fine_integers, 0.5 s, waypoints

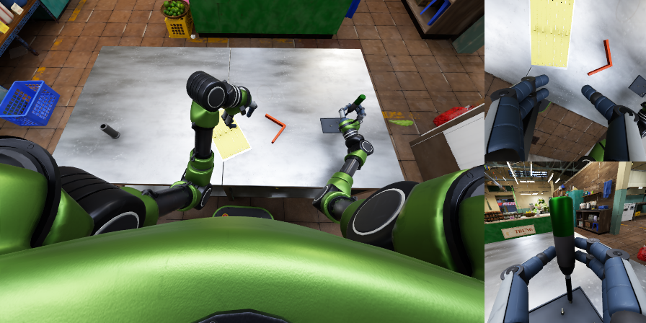R 675 -517 888, 94 -34 3, -34 -94 1, 23, tips 0 -20 144, 12 20 146, -12 20 146. L 463 30 1048, 18 -6 -98, 50 -85 15, 50, tips 0 34 145, 12 -33 147, -12 -33 147. Base. Camera 90 1 1577, 36 2 -93, 6 -100 0
67458,-51652,88794,20059,-3406,20560,2325,0,-2020,14395,1151,2026,14564,-1151,2004,14569,46349,2989,104811,29155,8011,2385,4978,0,3398,14525,1151,-3306,14655,-1151,-3273,14675,0,0,0

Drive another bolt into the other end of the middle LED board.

67461,-51767,88548,20048,-3401,20568,842,0,-221,13691,1152,523,13974,-1152,470,14033,46345,2999,104813,29145,8010,2383,4993,0,3390,14528,1151,-3248,14643,-1151,-3311,14667,1,-1,-1
